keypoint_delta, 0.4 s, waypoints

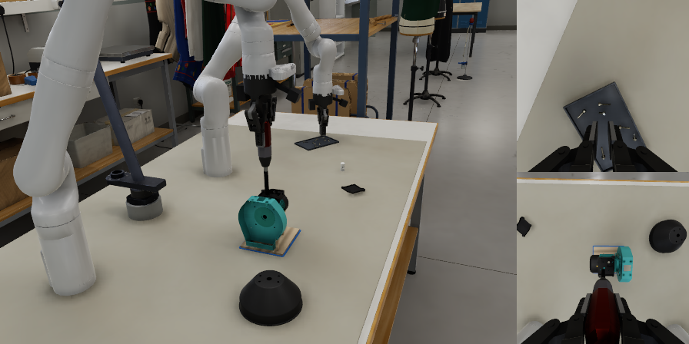R -8 333 1000, 0 100 0, -40 0 -91, 30. L 221 549 1677, 0 100 0, 5 0 -100, 14. Camera 605, -2 39 92, 100 6 0

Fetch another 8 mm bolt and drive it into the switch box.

R500498499487500473511499527 L500500500
